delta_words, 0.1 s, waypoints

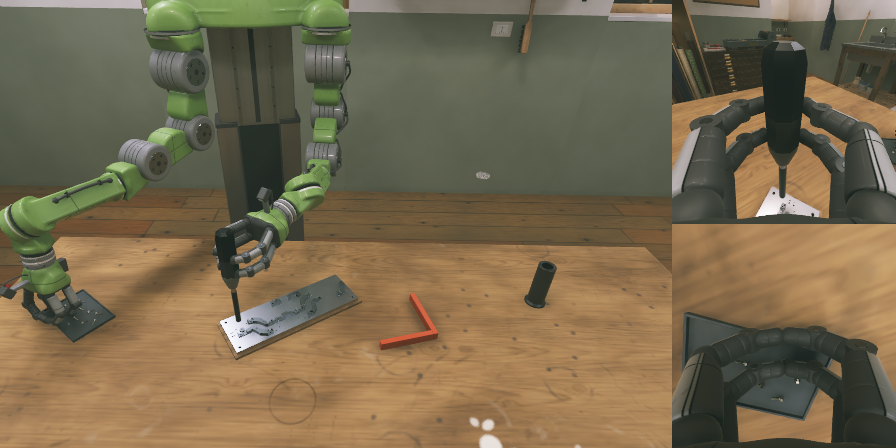R -630 713 681, -5 99 -13, -94 0 33, 0, tips 18 -6 130, 18 5 130, -18 7 130, -18 -7 130. L -196 496 626, -52 12 -84, -85 1 53, 27, tips 19 21 146, 18 -22 146, -18 -22 146, -18 21 146. Base. Camera 717, 1 55 84, 100 -1 0

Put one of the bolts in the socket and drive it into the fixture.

R up 9 near 1 tipaway 0t500504497i500493496m500491495r500508495 L right 1 up 1 away 1 tipaway 0 close 14t499471486i499544474m499543475r499459476 B500500500
